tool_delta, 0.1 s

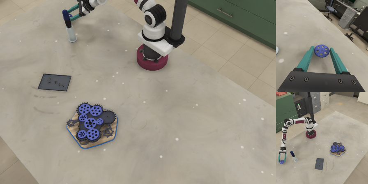R -419 979 1232, -87 50 0, -13 -23 96, 55. Camera 1024, 0 82 57, 100 0 0

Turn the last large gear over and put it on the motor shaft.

R502493499505502453497
